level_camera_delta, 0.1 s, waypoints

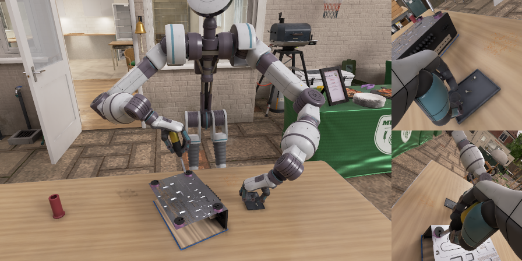R -82 540 986, 17 98 -1, 98 -17 -5, 24, tips 20 34 153, 34 78 154, 8 80 154. L 246 760 898, 1 100 10, 99 0 -14, 0, tips 24 -44 133, 27 -71 135, 9 -54 93. Base. Camera 782, 0 42 91, 100 1 0

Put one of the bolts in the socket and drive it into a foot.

R501503501500501501485t503532489i497484495m500484493 L500499500499499500500t500500500i500500500m500500499 B500500500
